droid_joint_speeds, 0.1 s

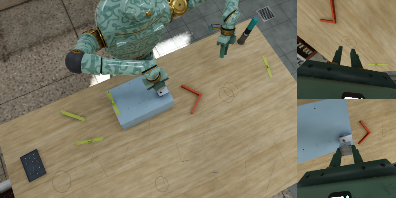R joints 156 22 -117 106 153 -73 87, 482 -33 254, 9 23 -97, -2 97 23, 32. L joints 78 94 -38 132 126 -94 -84, 451 361 217, 46 -16 -87, -37 86 -36, 26. Torso joints 172. Base. Camera 862 -271 1384, -29 13 -95, 43 90 0

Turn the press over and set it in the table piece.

[-0.24, -0.47, 0.16, -0.51, 0.31, -0.96, 0.48, 1.00, 0.04, -0.01, 0.06, -0.02, 0.08, -0.08, 0.03, 0.76, -0.020, 0.000, 0.000, 0.00]
